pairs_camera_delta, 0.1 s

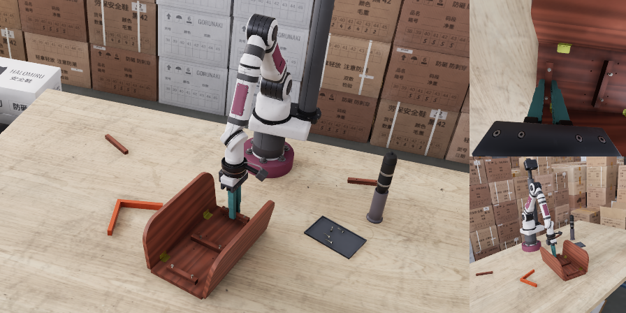R 0 155 1743, 0 83 55, -51 47 -71, 12. Camera 1195, 7 -80 -59

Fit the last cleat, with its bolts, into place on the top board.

position x=+0 y=+2 z=+0 rotation rx=-0.1 ry=+0.0 rz=+0.0 grip=-12
